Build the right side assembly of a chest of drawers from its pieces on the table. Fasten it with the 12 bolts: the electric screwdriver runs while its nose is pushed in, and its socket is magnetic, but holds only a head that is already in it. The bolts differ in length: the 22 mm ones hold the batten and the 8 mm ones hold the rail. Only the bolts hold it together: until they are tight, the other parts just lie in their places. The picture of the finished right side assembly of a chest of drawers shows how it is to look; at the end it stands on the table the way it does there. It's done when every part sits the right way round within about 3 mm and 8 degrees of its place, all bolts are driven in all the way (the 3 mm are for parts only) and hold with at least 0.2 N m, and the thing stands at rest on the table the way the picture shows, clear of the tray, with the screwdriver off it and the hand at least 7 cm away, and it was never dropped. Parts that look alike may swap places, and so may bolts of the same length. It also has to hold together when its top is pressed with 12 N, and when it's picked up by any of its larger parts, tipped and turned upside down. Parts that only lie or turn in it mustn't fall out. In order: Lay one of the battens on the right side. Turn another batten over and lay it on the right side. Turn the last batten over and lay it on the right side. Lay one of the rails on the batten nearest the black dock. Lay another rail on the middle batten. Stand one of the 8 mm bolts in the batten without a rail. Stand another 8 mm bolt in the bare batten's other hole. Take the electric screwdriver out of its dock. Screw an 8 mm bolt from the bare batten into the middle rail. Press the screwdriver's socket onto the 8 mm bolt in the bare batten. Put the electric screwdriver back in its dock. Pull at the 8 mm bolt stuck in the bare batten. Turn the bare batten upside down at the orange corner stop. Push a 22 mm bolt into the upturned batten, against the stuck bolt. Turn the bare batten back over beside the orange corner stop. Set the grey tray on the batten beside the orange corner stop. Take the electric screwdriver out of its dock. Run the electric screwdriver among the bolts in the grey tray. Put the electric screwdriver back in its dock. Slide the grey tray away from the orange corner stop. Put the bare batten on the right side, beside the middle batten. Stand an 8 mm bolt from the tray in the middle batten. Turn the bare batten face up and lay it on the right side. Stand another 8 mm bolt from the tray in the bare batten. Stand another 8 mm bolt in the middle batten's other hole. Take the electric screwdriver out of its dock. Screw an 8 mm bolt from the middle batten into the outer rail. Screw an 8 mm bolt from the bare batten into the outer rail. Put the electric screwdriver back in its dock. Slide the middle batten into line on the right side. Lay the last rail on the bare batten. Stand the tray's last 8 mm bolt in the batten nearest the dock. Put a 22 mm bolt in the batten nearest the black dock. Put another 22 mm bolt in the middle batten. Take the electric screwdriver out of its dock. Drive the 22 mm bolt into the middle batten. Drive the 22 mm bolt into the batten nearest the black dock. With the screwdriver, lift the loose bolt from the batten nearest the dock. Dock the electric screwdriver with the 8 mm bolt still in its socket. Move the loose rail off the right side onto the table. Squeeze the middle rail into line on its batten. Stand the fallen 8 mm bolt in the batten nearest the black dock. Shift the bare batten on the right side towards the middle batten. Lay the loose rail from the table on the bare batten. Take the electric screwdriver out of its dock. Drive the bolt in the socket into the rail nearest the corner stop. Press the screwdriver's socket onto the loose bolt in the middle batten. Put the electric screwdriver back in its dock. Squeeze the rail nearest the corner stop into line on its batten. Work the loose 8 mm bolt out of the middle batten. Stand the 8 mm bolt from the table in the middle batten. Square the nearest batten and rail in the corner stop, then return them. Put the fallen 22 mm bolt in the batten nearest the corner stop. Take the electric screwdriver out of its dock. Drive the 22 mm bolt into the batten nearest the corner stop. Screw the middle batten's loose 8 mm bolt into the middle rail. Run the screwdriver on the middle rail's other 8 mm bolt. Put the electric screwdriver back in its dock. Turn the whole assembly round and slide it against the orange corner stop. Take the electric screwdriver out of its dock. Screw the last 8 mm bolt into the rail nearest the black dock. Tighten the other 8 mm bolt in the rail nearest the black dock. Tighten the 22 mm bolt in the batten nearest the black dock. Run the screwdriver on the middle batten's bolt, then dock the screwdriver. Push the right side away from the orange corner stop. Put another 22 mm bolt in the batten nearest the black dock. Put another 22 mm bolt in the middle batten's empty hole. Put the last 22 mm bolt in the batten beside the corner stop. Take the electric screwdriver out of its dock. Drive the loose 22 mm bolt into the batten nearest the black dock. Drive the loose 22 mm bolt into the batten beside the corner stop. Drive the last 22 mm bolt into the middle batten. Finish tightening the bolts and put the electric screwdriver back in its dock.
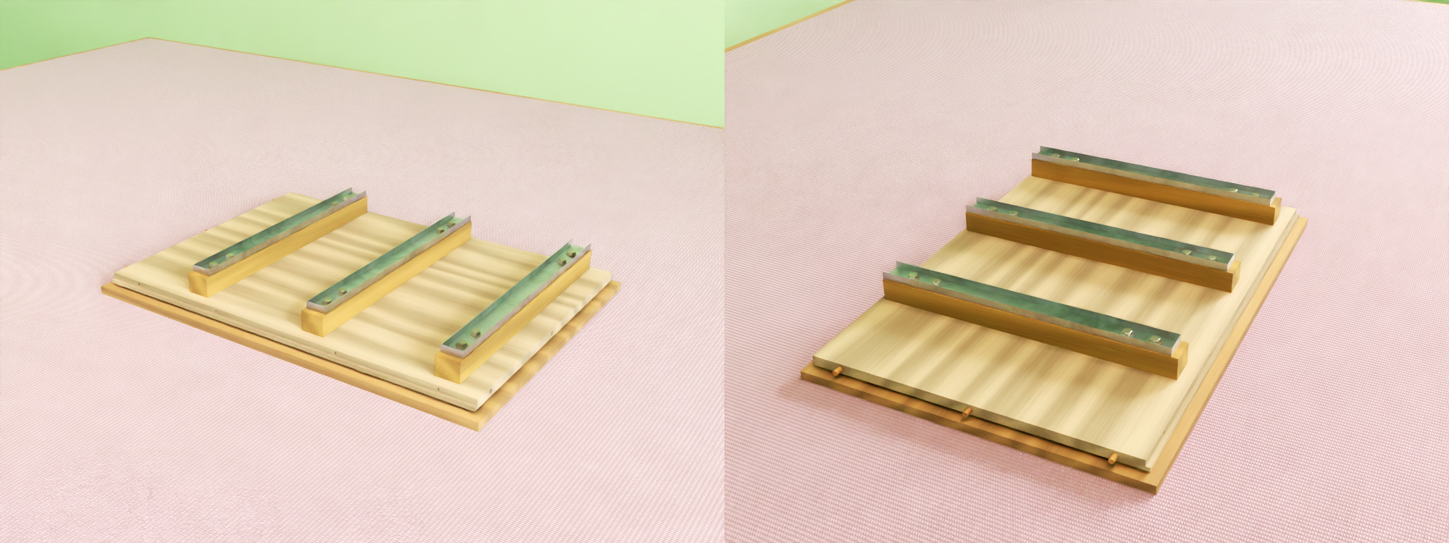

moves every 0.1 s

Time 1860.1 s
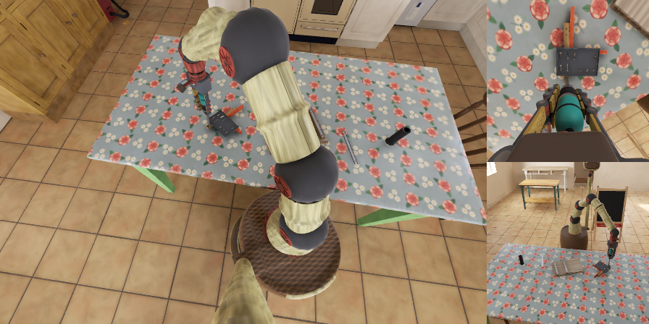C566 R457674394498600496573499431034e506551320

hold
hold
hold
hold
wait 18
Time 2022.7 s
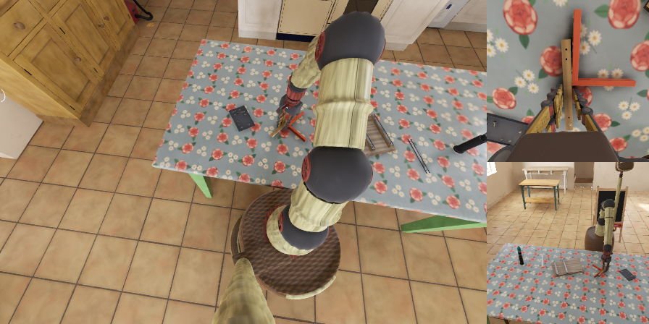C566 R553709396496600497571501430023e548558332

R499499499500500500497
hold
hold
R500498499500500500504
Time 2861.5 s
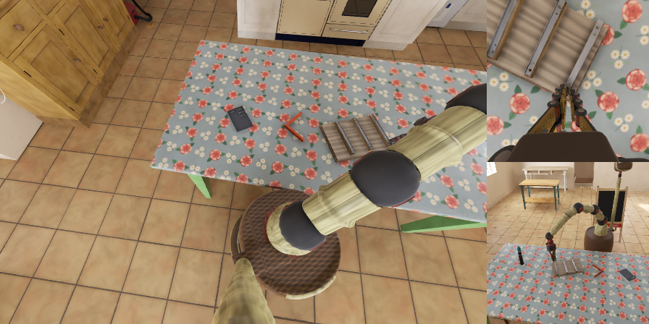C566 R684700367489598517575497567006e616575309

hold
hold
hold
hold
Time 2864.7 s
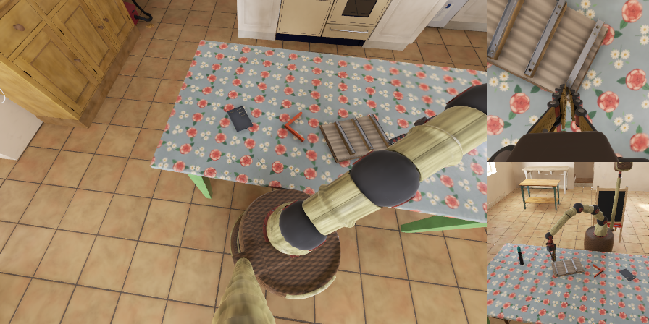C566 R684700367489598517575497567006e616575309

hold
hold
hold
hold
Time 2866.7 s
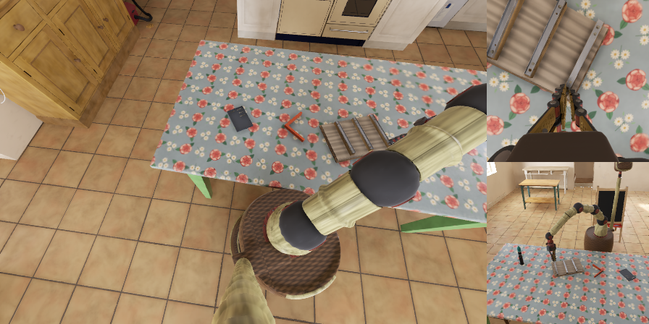C566 R684700367489598517575497567006e616575309

hold
hold
hold
hold
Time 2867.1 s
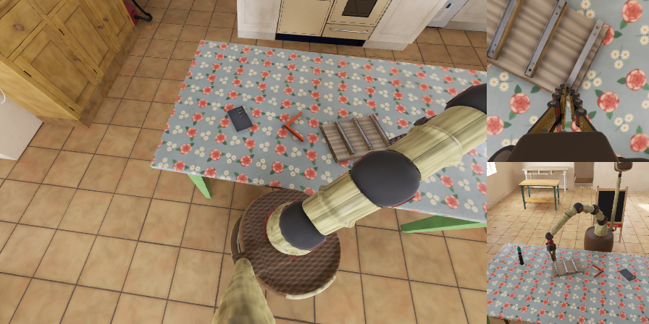C566 R684700367489598517575497567006e616575309

hold
hold
hold
hold
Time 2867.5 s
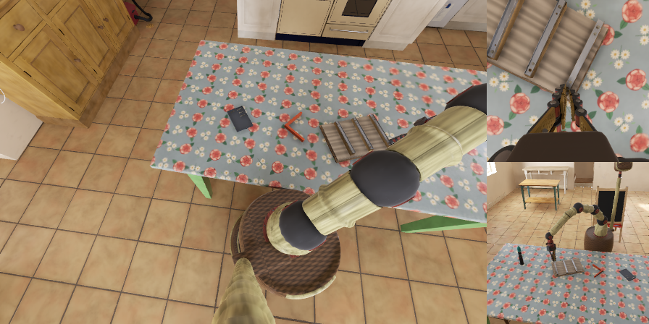C566 R684700367489598517575497567006e616575309

hold
hold
hold
hold
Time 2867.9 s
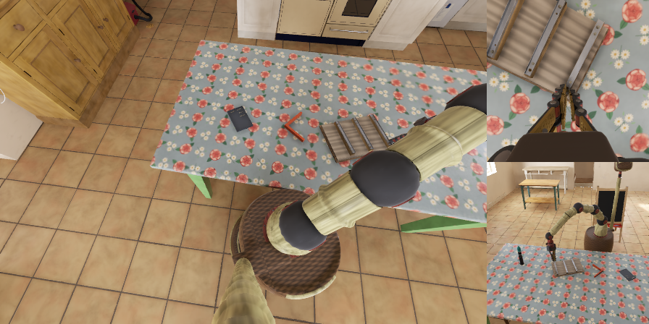C566 R684700367489598517575497567006e616575309

hold
hold
hold
hold
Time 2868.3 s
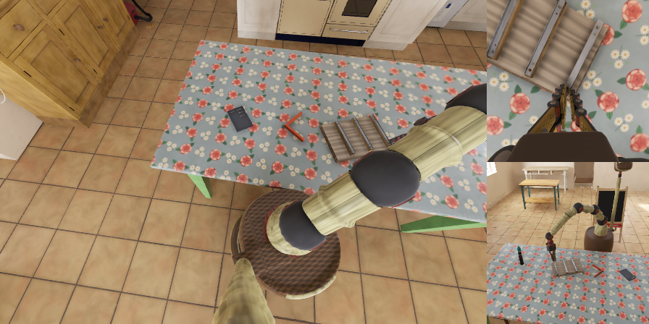C566 R684700367489598517575497567006e616575309

hold
hold
hold
hold
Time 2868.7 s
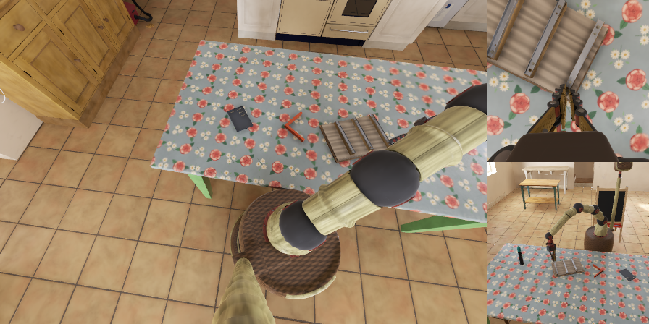C566 R684700367489598517575497567006e616575309

hold
hold
R499498499
hold
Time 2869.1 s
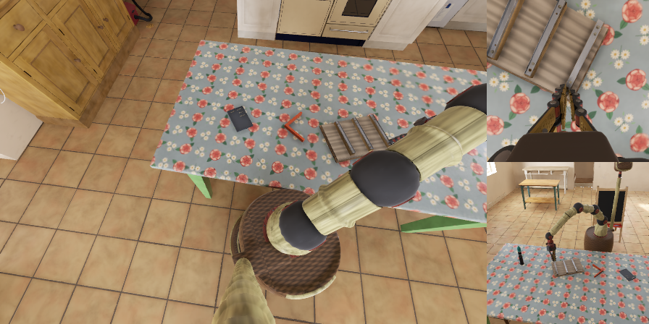C566 R684700367489598517575497567006e616575309

R499499499
R499501499
R499502499
R499498499
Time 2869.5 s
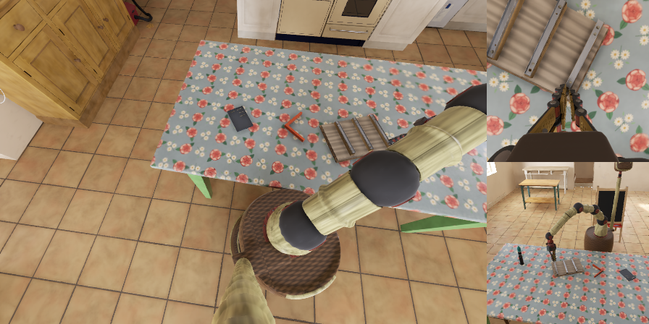C566 R684700367489598517574497567006e617575310

hold
hold
hold
hold
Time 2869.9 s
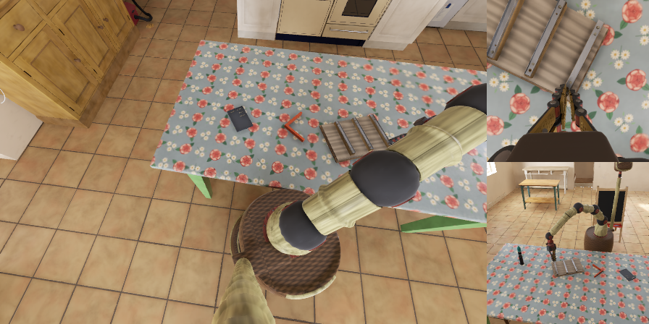C566 R684700367489598517575497567006e616575309

hold
hold
hold
hold
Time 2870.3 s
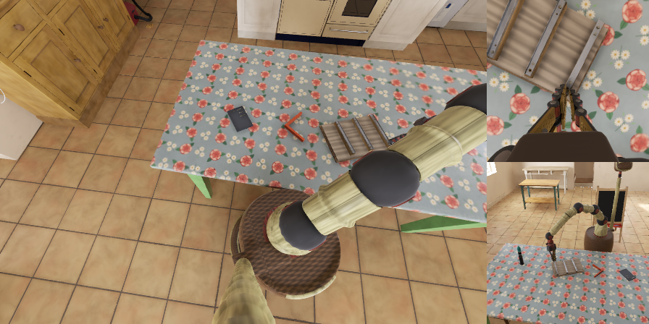C566 R684700367489598517575497567006e616575309

hold
hold
hold
hold
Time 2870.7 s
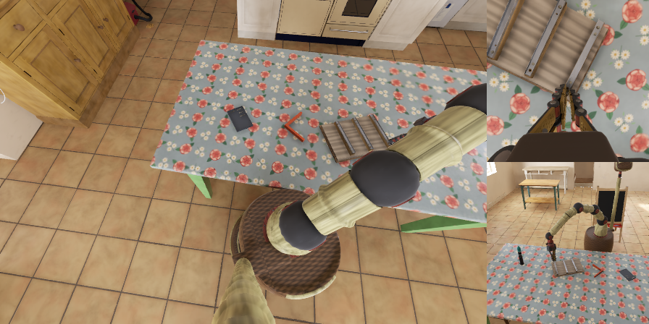C566 R684700367489598517575497567006e616575309

hold
hold
hold
hold
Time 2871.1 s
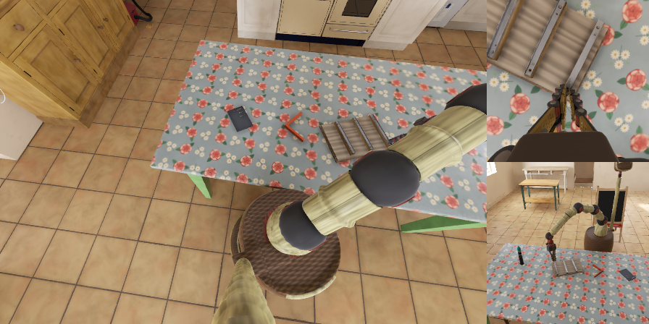C566 R684700367489598517575497567006e616575309

hold
hold
hold
hold
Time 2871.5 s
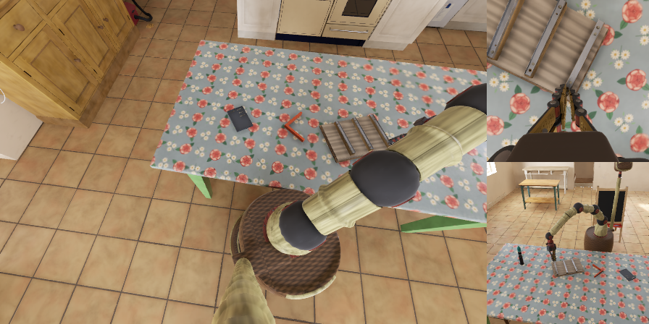C566 R684700367489598517575497567006e616575309

hold
hold
hold
hold
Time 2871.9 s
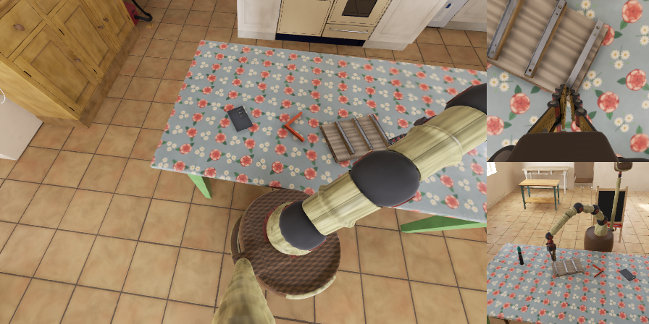C566 R684700367489598517575497567006e616575309

hold
hold
hold
hold
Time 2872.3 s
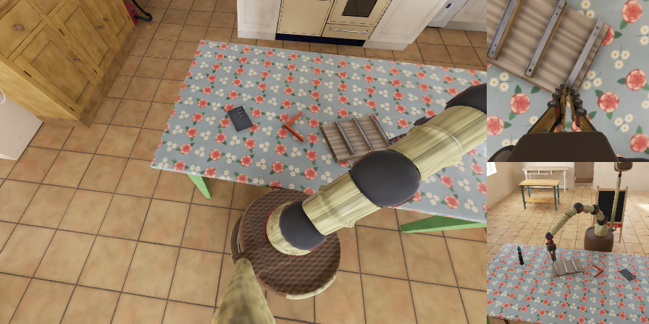C566 R684700367489598517575497567006e616575309

hold
hold
R500499498
R500500498
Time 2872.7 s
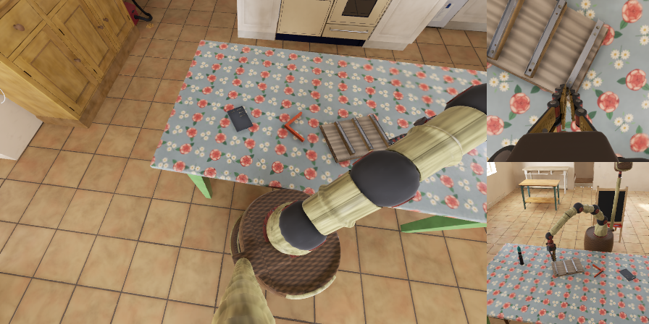C566 R684700367489598517574497567006e616575309

R499501499
R499498499
hold
hold
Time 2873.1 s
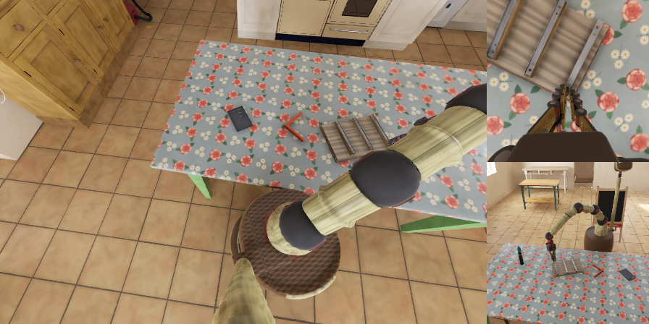C566 R684700367489598517575497567006e616575309

hold
hold
hold
hold
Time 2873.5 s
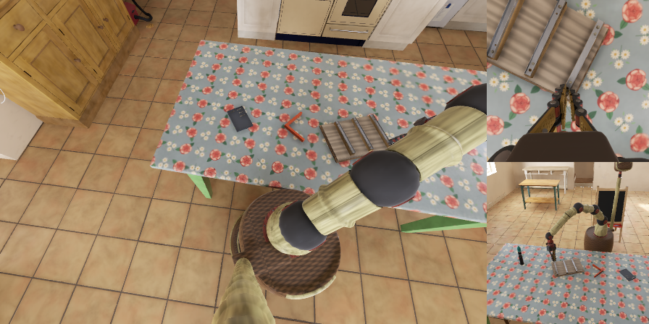C566 R684700367489598517575497567006e616575309

hold
hold
hold
hold
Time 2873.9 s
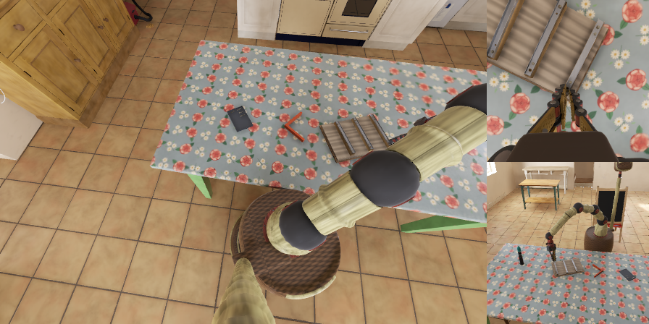C566 R684700367489598517575497567006e616575309

hold
hold
hold
hold
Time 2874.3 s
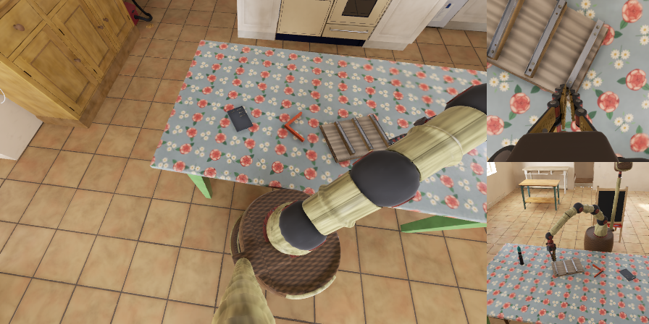C566 R684700367489598517575497567006e616575309

hold
hold
hold
hold
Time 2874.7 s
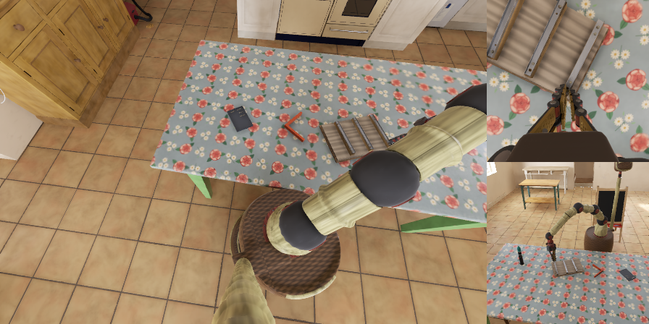C566 R684700367489598517575497567006e616575309

hold
hold
hold
hold
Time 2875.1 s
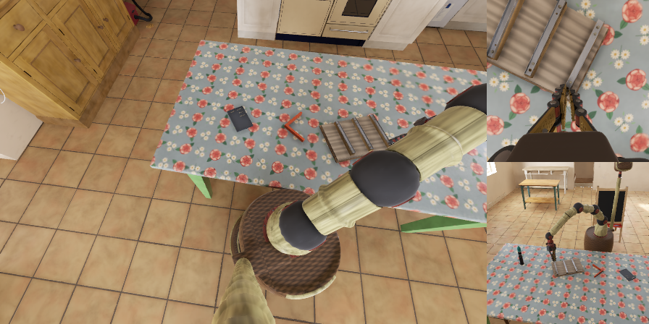C566 R684700367489598517575497567006e616575309

hold
hold
hold
hold
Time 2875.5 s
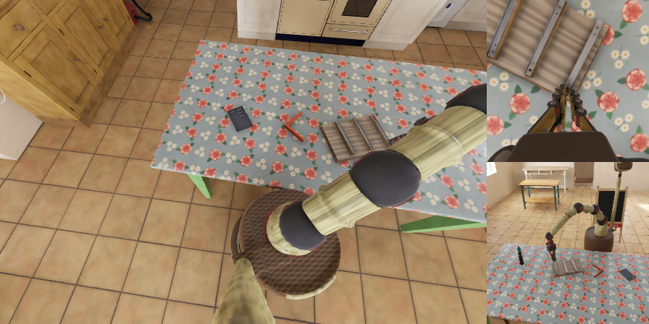C566 R684700367489598517575497567006e616575309

hold
hold
R499497499
R499496499
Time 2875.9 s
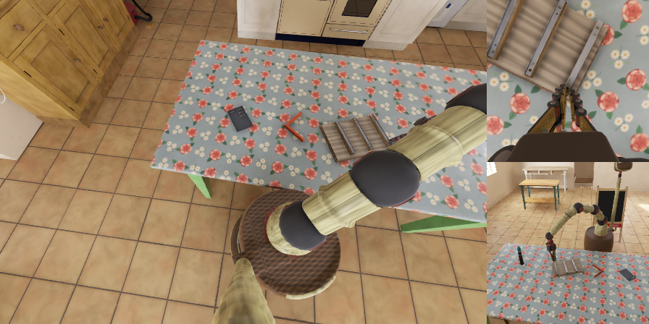C566 R684700367489598517575497567006e616575309

R500496499
R500496499
R499496498
R499496499
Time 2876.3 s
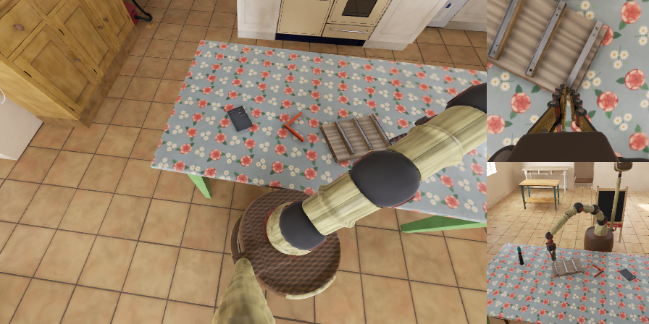C566 R684699367489598517575497567006e616574309

R499496499
hold
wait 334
R499499499
R499500500
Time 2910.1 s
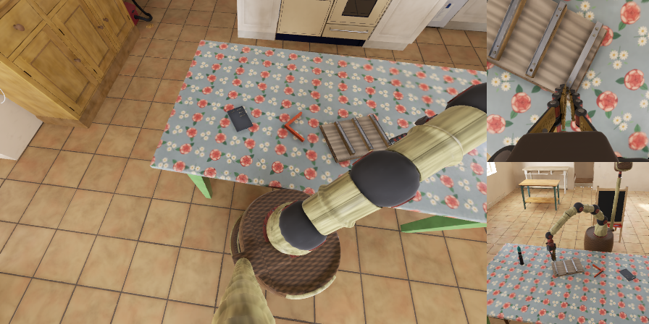C566 R684698367489598517575497567006e616574309

R498501500
R498501500
R499501499
R500501499
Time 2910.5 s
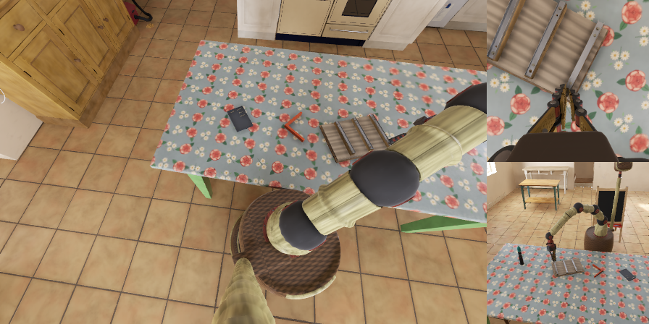C566 R684700367489598516574497567006e616575310

hold
R499500499
R499501499
R499501499
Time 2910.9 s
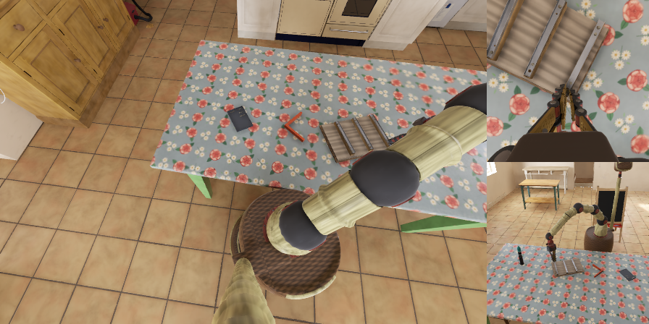C566 R684701367489598516575497567006e616575310

R499501499
R499500498
R499500498
hold
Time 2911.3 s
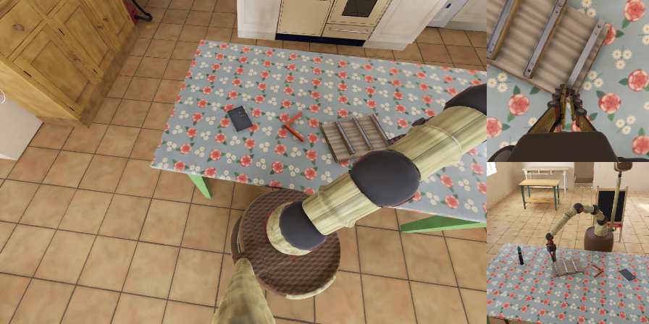C566 R684702367489598517575497567006e616575310

hold
hold
hold
hold
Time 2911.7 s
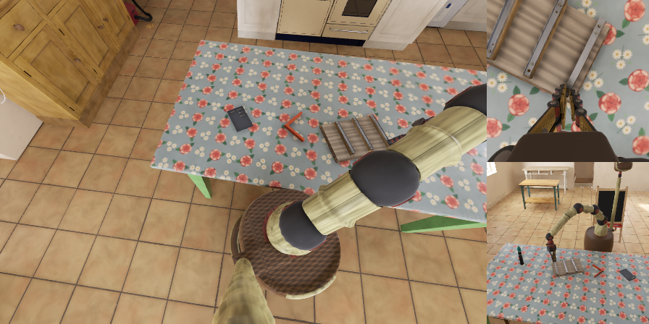C566 R684702367489598517575497567006e616575310

hold
hold
hold
hold
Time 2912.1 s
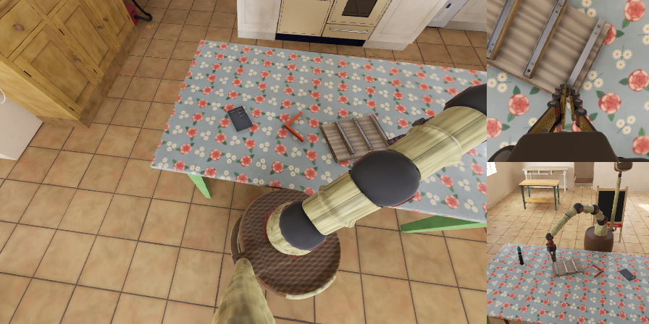C566 R684702367489598517575497567006e616575310

hold
hold
hold
hold
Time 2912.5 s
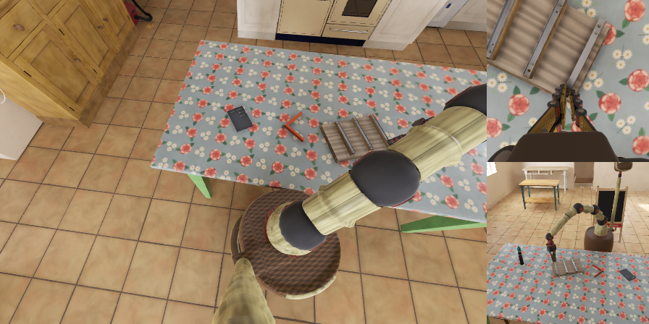C566 R684702367489598517575497567006e616575310

hold
hold
hold
hold
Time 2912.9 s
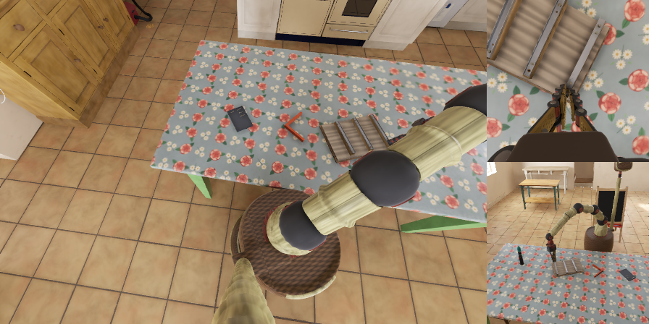C566 R684702367489598517575497567006e616575310

hold
hold
hold
hold
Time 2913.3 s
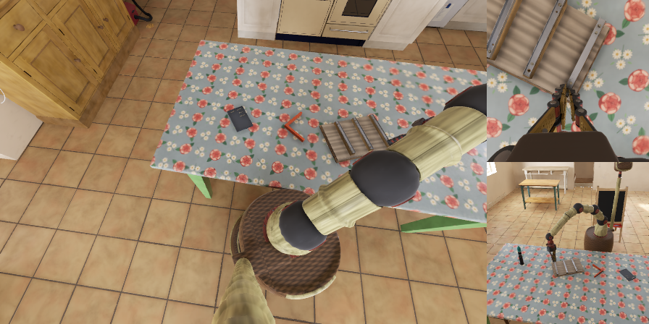C566 R684702367489598517575497567006e616575310

hold
hold
hold
hold
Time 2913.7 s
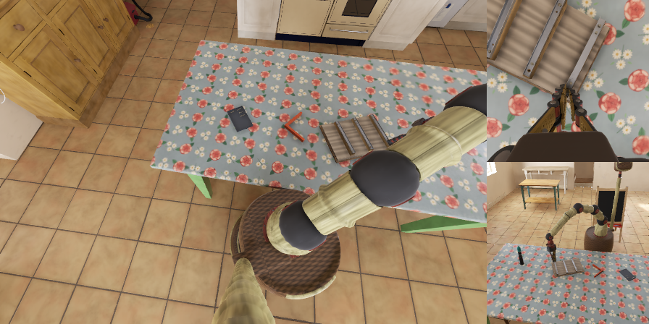C566 R684702367489598517575497567006e616575310

R499498499500500500515
R499498499500500500505
hold
hold
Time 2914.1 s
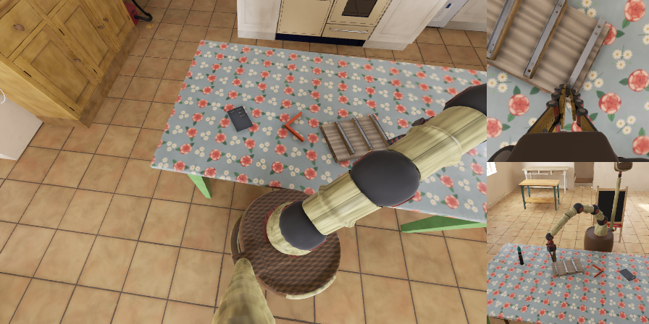C566 R684702367489598516575497567013e616575310

R500498499
hold
hold
hold
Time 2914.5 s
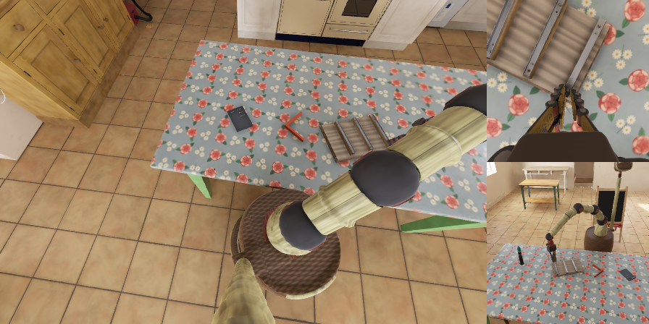C566 R684702367489598516575497567011e616576310

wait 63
R499497499
R499494499
R497490500500499500500
R491487502500498500500
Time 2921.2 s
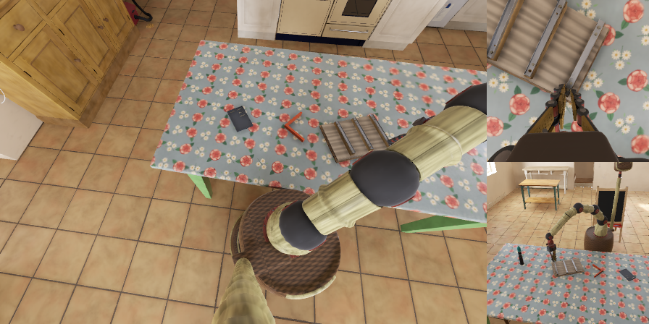C566 R683700367489598516574497567011e616575310

R482487504500497499500
R472488506500495499500
R462490509499493499500
R454495512499492500500
